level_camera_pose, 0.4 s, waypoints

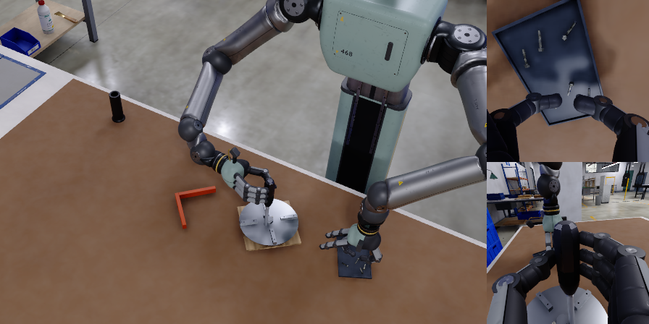R 98 1294 1105, 81 4 -58, -58 -3 -81, 23, tips 0 -21 145, 23 20 146, 0 19 146, -23 19 147. L 368 1453 984, -3 100 2, 88 3 -47, 12, tips 0 16 129, 23 -103 129, 0 -14 131, -23 -103 129. Base. Camera 1477, 2 73 68, 100 -2 0
R524823526581504442442497419023t500500500i500500500m500500500r500500500 L592863496497600502588503453012t500500500i500500500m500500500r500500500 B500500500

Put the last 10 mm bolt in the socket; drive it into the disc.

R524825527581504442442497419008t500526487i500483494m500487496r500485495 Li500501501
